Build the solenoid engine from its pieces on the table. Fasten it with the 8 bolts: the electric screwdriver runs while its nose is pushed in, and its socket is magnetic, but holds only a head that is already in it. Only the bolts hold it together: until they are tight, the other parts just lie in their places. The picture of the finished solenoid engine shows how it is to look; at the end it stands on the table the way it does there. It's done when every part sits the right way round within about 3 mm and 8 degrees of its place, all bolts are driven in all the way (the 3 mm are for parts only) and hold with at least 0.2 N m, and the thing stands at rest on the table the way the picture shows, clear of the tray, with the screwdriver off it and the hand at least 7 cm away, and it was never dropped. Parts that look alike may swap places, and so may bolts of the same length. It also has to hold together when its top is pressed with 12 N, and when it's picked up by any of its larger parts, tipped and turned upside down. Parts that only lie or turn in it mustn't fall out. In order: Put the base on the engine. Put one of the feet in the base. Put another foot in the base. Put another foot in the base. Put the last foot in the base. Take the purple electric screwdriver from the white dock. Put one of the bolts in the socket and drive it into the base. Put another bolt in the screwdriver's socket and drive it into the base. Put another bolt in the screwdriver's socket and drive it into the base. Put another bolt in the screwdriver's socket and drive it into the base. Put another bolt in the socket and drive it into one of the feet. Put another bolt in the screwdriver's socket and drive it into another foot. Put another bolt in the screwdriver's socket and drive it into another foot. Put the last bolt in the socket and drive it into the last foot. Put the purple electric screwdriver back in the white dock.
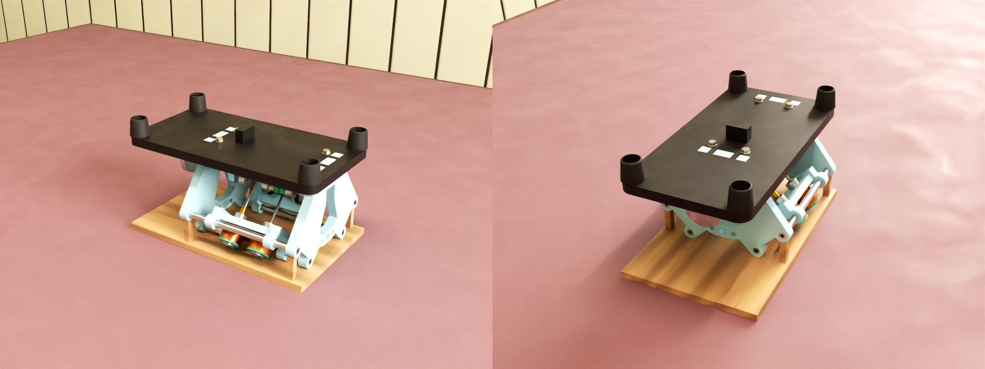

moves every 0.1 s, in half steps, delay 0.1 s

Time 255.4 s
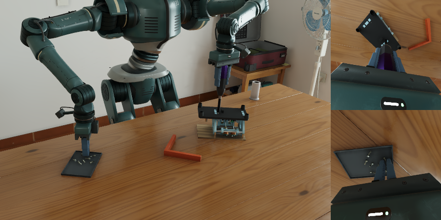C524 R438672528500600500497500600007e390577569 L557621578500600501418500443032e595553641

hold
hold
R498500499500500500493
hold
hold
hold
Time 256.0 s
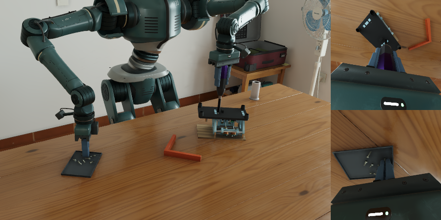C524 R438672528500600500497500600002e390577569 L557621578500600501418500443032e595553641

hold
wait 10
L500502500
L500506500
L500510500
L501512498
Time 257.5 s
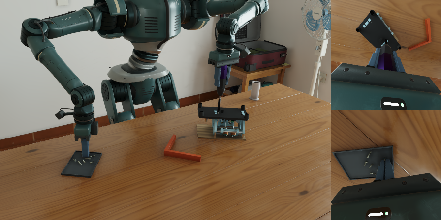C524 R438672528500600500497500600002e390577569 L557621578500600500418500443032e596554641

hold
hold
hold
hold
hold
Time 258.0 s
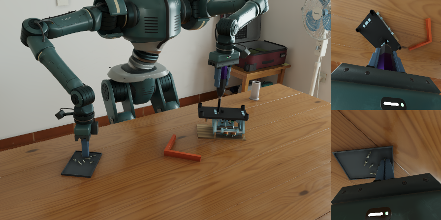C524 R438672528500600500497500600002e390577569 L557622578500600501418500443032e595554641

hold
L501510498
hold
hold
hold
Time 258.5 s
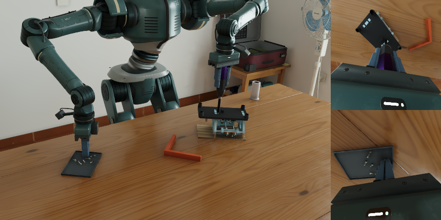C524 R438672528500600500497500600002e390577569 L557622578500600501418500443032e595554641

L501510498
hold
hold
L501510498
hold
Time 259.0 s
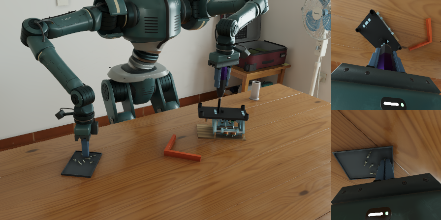C524 R438672528500600500497500600002e390577569 L557622578500600501418500443032e595554641

hold
L501510498
hold
L501512498
hold
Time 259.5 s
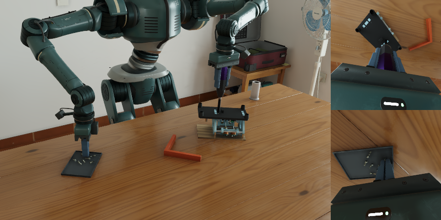C524 R438672528500600500497500600002e390577569 L557623578500600501418500443032e596554641

hold
hold
hold
hold
hold
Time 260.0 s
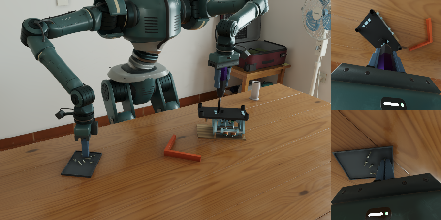C524 R438672528500600500497500600002e390577569 L557623578500600501418500443032e596554640

L499512497
hold
L501510498
hold
hold
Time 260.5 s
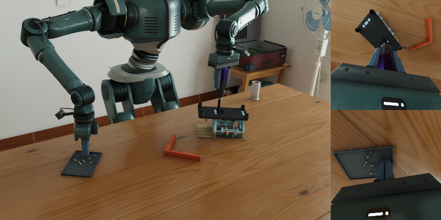C524 R438672528500600500497500600002e390577569 L557623578500600501418500443032e595554640

hold
L501512498
hold
hold
hold
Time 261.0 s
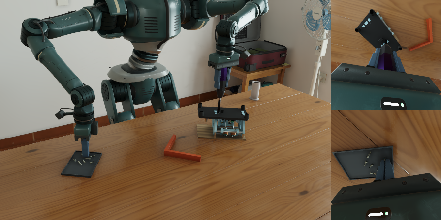C524 R438672528500600500497500600002e390577569 L557623578500600501418500443032e595555640

hold
hold
hold
L501512498
hold
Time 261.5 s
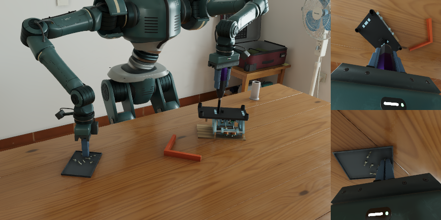C524 R438672528500600500497500600002e390577569 L557623578500600501418500443032e596555640

hold
hold
hold
hold
hold
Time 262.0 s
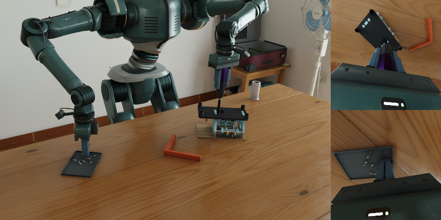C524 R438672528500600500497500600002e390577569 L557624578500600501418500443032e596555640

L499512497
hold
hold
hold
L501510498
hold
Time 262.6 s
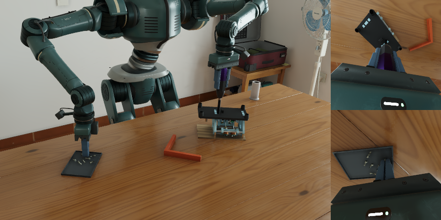C524 R438672528500600500497500600002e390577569 L557624578500600501418500443032e595555640

L501512498
hold
hold
hold
hold
Le520610505
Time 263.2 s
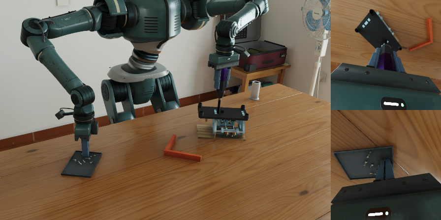C524 R438672528500600500497500600002e390577569 L557624578500600501418500443032e596555640

R501496498 L499510497
R501490498 L503506499
R500484500 L501500498
R499484502 L499496497
R500488500 L499494497
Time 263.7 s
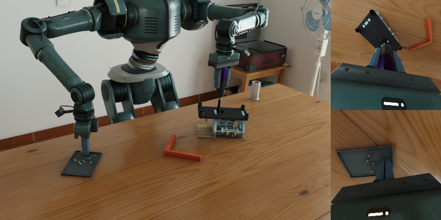C524 R438669528500600500497500600002e389577570 L557623578500600501418500443032e598567641

L500492500
L500490500
L498490499
hold
L500498500
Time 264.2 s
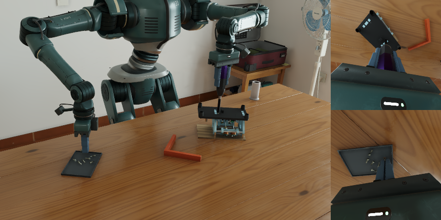C524 R438669527500600500497500600002e389577570 L557621578500600500418500443032e598567641

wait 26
R500498500 L500496500
R501492503500498500500 L500490500
R504482505501492498500 L498482499
R513474510504480493500 L496470500500502500500
R523470515509466489500 L490462501500506500500
